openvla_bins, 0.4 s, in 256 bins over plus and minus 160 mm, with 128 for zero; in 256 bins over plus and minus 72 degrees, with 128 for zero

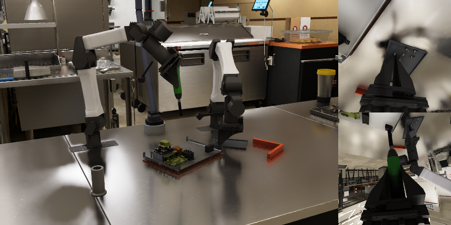R 29 -106 1407, 73 69 7, 16 -27 95, 30. L 211 124 1546, 1 96 28, 18 -28 94, 5. Camera 1307, -2 -96 -26

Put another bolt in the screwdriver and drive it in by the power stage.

149 93 162 127 113 120 69 128 128 128 128 128 128 18
